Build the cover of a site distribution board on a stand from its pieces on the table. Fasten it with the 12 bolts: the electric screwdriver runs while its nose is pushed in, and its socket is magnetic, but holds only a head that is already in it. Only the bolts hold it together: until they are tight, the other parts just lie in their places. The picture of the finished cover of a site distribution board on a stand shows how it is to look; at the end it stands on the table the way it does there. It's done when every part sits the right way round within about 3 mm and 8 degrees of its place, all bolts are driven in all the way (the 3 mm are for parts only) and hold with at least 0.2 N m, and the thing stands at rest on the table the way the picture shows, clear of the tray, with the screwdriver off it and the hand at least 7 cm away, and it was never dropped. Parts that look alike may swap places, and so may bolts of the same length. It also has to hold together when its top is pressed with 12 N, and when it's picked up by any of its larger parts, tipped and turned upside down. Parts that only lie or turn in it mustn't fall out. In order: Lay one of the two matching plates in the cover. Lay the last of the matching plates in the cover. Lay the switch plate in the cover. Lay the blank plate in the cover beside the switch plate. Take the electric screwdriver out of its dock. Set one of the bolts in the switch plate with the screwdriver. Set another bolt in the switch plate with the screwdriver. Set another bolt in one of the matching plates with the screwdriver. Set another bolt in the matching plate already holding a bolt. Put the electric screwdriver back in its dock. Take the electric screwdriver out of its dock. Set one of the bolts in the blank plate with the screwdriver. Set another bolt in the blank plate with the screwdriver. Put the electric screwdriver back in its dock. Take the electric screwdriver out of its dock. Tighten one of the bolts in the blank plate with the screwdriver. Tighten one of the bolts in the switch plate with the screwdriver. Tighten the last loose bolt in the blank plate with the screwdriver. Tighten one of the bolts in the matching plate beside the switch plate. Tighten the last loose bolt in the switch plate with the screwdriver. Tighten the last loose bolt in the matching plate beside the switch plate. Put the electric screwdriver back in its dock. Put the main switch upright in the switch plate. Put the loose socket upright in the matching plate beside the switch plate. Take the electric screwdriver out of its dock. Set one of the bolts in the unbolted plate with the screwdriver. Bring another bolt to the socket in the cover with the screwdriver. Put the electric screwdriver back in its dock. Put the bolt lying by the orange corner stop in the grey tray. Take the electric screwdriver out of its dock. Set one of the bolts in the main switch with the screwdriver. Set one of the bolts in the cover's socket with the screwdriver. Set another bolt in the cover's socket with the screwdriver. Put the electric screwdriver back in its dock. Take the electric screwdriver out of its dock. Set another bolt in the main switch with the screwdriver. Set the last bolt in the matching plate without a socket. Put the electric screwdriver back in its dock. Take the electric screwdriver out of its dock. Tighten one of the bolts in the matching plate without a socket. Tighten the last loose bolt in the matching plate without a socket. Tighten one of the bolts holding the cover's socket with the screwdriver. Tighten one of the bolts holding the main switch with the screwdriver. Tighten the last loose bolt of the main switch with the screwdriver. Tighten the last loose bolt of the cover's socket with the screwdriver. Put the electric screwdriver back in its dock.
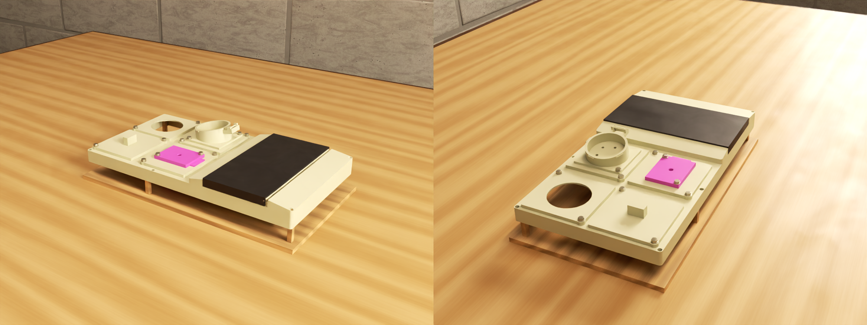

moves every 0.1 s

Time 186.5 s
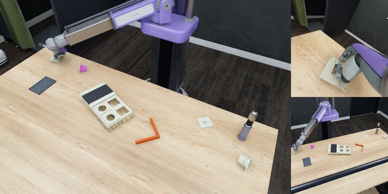C545 R340752603472596507523500597000t518534604i519560604m507533573r492529566l483531559e374698579

hold
hold
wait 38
R502496499
R503491498
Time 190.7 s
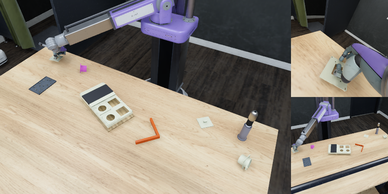C545 R340750603472596507523500597000t518534604i519560604m507533573r492529566l483531559e374698579

R504483497
R505475496
R509467492500499500500
R513461487
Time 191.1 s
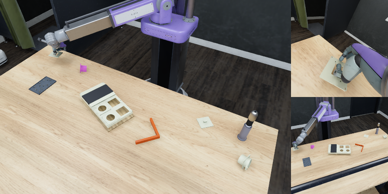C545 R343739600472596507523500597000t518534604i519560604m507533573r492529566l483531559e377689577

R518464482500498500500
R522471479500496500500
R527481473501494499500t499502499
R532490467501492499500
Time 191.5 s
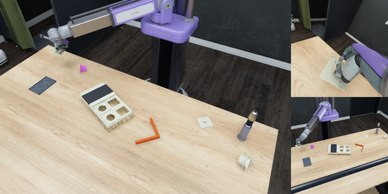C545 R353728590473596506516499599000t518534605i519560604m507533573r492529566l483531559e387678570

R534496464501491500500
R536498463501491500500t499502498i501494496
R537499462500490499500
R537500463500490499500
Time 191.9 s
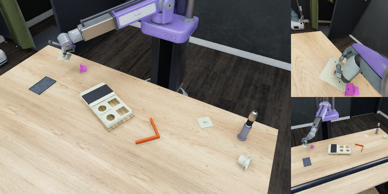C545 R368728574472596502501498600000t517534605i519559604m507532573r492529566l483531559e405677558

R537500463501490499500
R537499462501490499500
R536499461500491499500
R536499461500491499500
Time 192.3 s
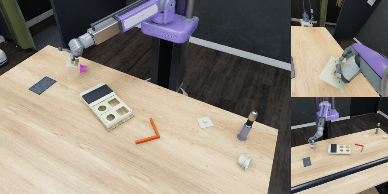C545 R384728557472596500487496599000t517534605i519559604m507532573r492529566l483531559e422678547

R537498462501490499500
R536498463501490499500
R536498463500490499500
R537498462500491499500
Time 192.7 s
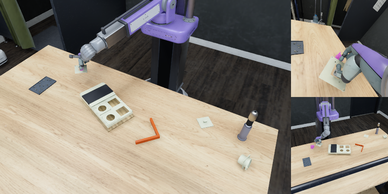C545 R400727541473596498473495596000t517534605i519559604m507532573r492529566l483531559e439677536

R537498462500491499500i501495497
R535499462500490499500
R535500463500490498500
R535500463501490499500
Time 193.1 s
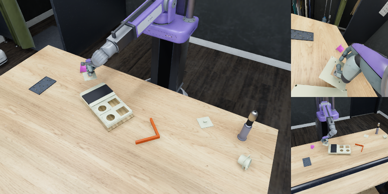C545 R415727524475597495459494591000t517534605i519559604m507532573r492529566l483531559e455677525

R536501461501490499500
R535501461500490499500t499503497
R535500461500490499500
R535499463500491499500
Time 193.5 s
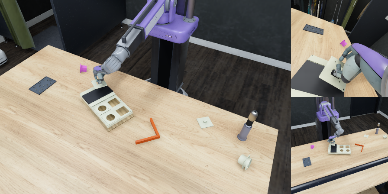C545 R431727507476597493446493584000t517534605i519560604m507532573r492529566l483531559e470678513

R535501465500491499500
R533506467500491499500
R530513470500493499500
R526519473500495499500
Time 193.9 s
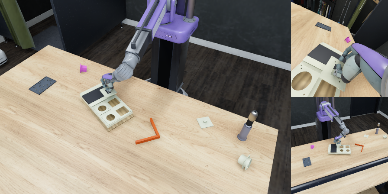C545 R444731493478597492437492578000t517534605i519560604m507532573r492529566l483531559e483680503

R519523479500497499500
R513524486
R509519492
R505513496
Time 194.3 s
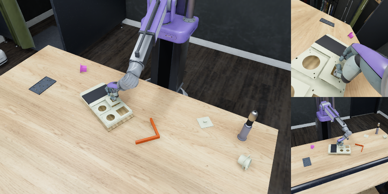C545 R450741487478597492436492576000t517534605i519560604m507532573r492529566l483531559e488689496

R502506498
hold
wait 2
R500499501500499500500
hold
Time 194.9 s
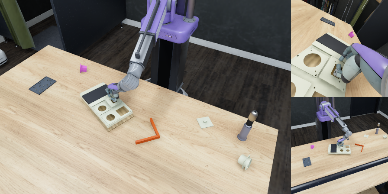C545 R450742487478597491436492576000t517534605i519560604m507532573r492529566l483531559e489690496

Ri501495498
hold
hold
hold
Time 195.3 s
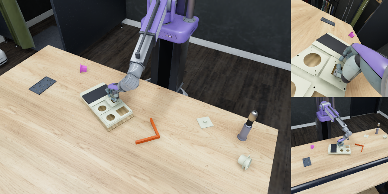C545 R450742487478597491435492576000t517534604i519560605m507532573r492529566l483531559e489690496

Ri501494497
hold
hold
hold
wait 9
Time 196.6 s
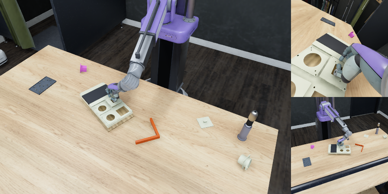C545 R450742487478597491435492576000t517534604i519560605m507532573r492529566l483531559e489690496

R499500501500500499500
R499501501500500498500
R499502501499500498500
R500503501499500497500
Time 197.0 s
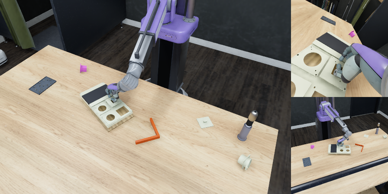C545 R450743487481598491435494576000t517534604i519560605m507532573r492529566l483531559e488690496

R500503501499499497500
R499502501500499498500
R499500501500500499500
hold
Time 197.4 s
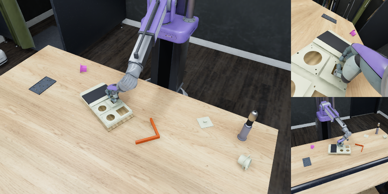C545 R450744486483598491435496576000t517534604i519560605m507532573r492529566l483531559e487690496

R500499501
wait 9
Ri501494496
R500500501
R500500500502500501500
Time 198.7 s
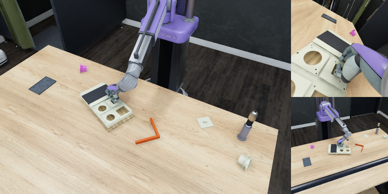C545 R450744486483598491435496576000t517534604i519560604m507532573r492529566l483531559e487690496

R500501500502500502500
hold
R500501501
R500501501
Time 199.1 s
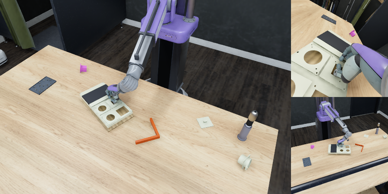C545 R450745486482598492435494575000t517534604i519560604m507532573r492529566l483531559e488692495

R500501501
R500501501
hold
R499500501
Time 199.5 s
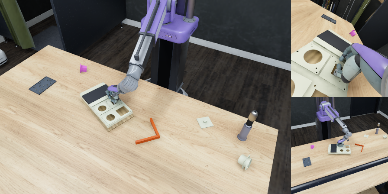C545 R450745486482598492435494575000t517535604i519560604m507532573r492529565l483531559e488692495

R499501501t501503498i501495498
hold
R500499501
Rt500503498
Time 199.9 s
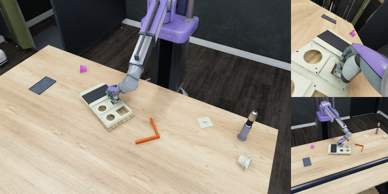C545 R450745487482598492435494575000t518535604i519559604m507532573r491529565l483531559e488692495

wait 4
Rt500502499i501497499
Rt500501500i500499500
Rt500499500i500501500
hold
Rt500498500i500502500
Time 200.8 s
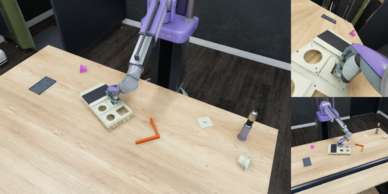C545 R450745486482598492435494575000t518534604i519560604m507532573r491529565l483531559e488692495

Rt500498500
Rt500495500i499505501
Rt500494501
hold
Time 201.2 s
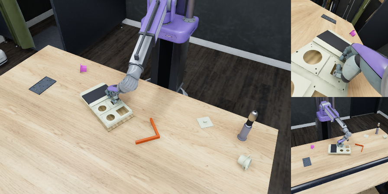C545 R450745487482598492435494575001t518532604i518564605m507532573r491529565l483531559e487692496

Rt500494500
hold
Rt500499500i500501500m500501504r500500503l500500503
Rt500502500
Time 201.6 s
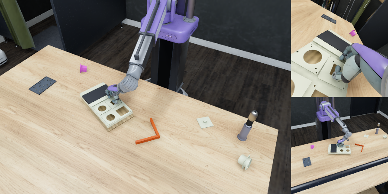C545 R450745486482598492435494575007t518527604i518565605m507533574r492529566l483531560e488692495

Rt500503499m500501507r500501506l500500506
Rt499502500m500502507r500501506l500501506
Rr500501506
R499498501
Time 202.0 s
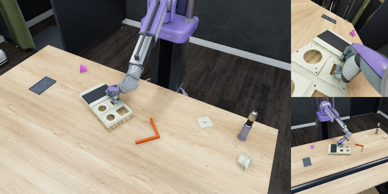C545 R450745486482598492435494575005t518530604i518565605m507535582r492530573l482532567e488692495

R500495500m499501502l500500502
R501490499501500499500
R504485498502500497500m500501503r500501502l500500502
R507483498503500494500l500501502
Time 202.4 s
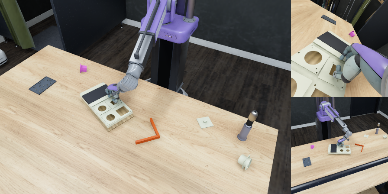C545 R451742486484598494435494575006t517530604i518566605m506536584r492530575l482532569e487689494

R509482497503500491500m500501502r500501502
R510482496504500490500
R510483495504500491500m500500501l500500501
R508487496503500493500m500500501
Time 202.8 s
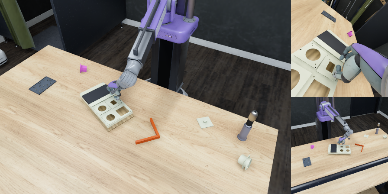C545 R456735484496600499434498575006t517530604i518566605m506536586r492531577l482532570e486681490

R505491499502500495500r499500501
hold
hold
hold
hold
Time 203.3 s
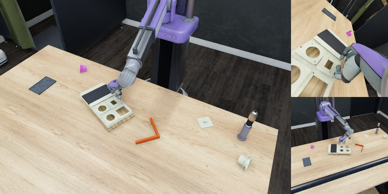C545 R458733483501600501434500575006t517530604i518566605m506536587r491531578l482532571e486679489

R500499501
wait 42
Rt500503497i499498504
Rt501507492i499494511
Rt502512484i499487513
Rt503512483i500490510l499500500
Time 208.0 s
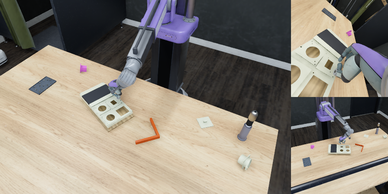C545 R458733483501600501434500575000t518537596i517560616m506536587r491531578l482532571e486679489

Rt502508485i501490503
hold
hold
hold
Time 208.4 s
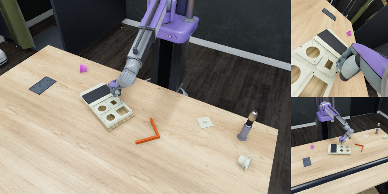C545 R458733483501600501434500575000t520545581i518550619m506536586r491531578l481532571e486679489

R499500501t500500498
R497505499t500500498
R494511496
R494517495
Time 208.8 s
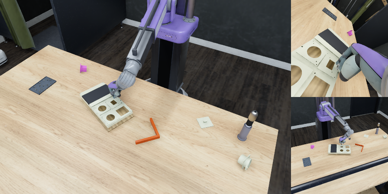C545 R456735482501600501434500575000t521544580i518550619m506536586r491531578l481532571e485681488

R495519496
R497517499
R498511501
R497505503
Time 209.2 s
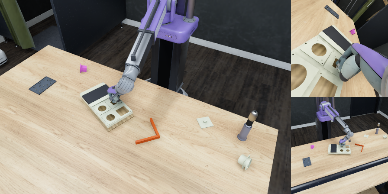C545 R455742481501600501434500575000t521544580i518550619m506536586r491531578l481532571e483687486

R496500505
R496498506
R497499504
R498499503
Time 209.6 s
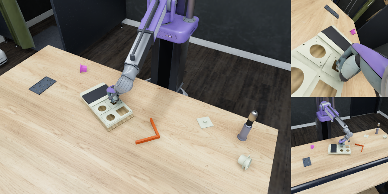C545 R454743483501600501434500575000t521544580i518550619m506536586r491531578l481532571e482687488

R499499503
hold
hold
R501499499
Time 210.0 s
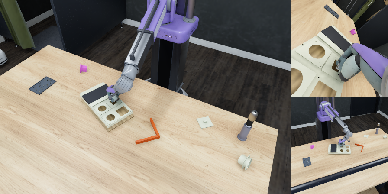C545 R453743483501600501434500575000t521545580i518550619m506536587r491531578l481532571e482687488

R502499498
R502499501
R501499505
R501499506
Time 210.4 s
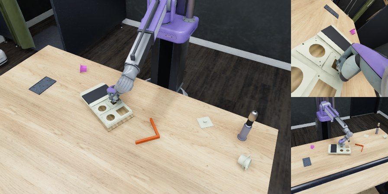C545 R454743483501600501434500575000t521545580i518550619m506536587r491531578l481532571e483687488

R502499504
R502499503
R502499503
R502499503
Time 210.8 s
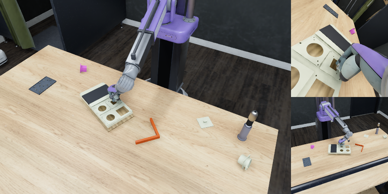C545 R455743484501600501434500575000t521545580i518550619m506537587r491531578l481532571e483687489

R502499502
R502499503
hold
R501499502
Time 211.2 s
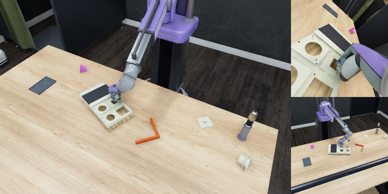C545 R456743485501600501434500575000t521545580i518550619m506536587r491531578l481532571e484687490

hold
R500500499
R500500496
R502500491
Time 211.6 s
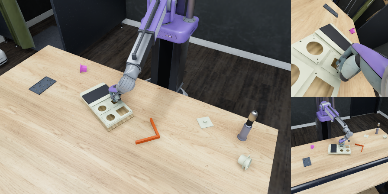C545 R456743484501600501434500575000t521545580i518550619m506536587r491531578l481532571e484687489

R502499487
R501499490
R499499496
R498499499
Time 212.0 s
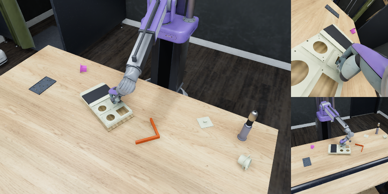C545 R457743480501600501434500575000t521545580i518550619m506536587r491531578l481532571e485688485

R497499499
R498499499
R498499500
hold
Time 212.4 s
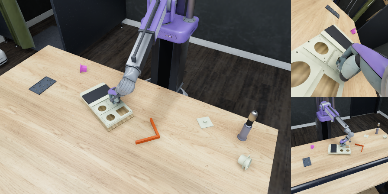C545 R456743479501600501434500575000t521545580i518550619m506536587r491531578l481532571e484688484

hold
R499499503
R499498505
R499497507
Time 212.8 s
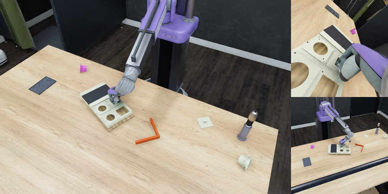C545 R456743480501600501434500575000t521545580i518550619m506536587r491531578l481532571e484688485

R500495507
R500491505
R500487502
R499485501
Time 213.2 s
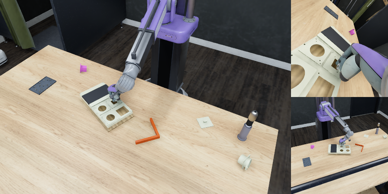C545 R456739482501600501434500575000t521545580i518550619m506536587r491531578l481532571e484685487

R499484501
R499489501
hold
hold
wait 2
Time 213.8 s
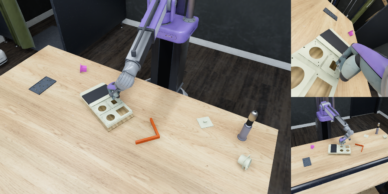C545 R455736482501600501434500575000t521545580i518550619m506536587r491531578l481532571e484681487

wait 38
Rt500500507i499508502
Rt498490526i497526504
Rt496466540i498541502
Rt495449532i499540498l501500500
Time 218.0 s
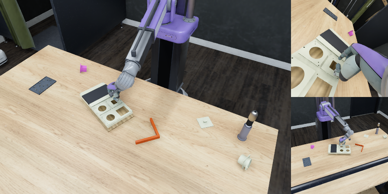C545 R455736482501600501434500575019t518526615i515583623m506536587r491531578l481532571e484681487

Ri500528495
Rt498476502l501500500
Rt499490499
hold
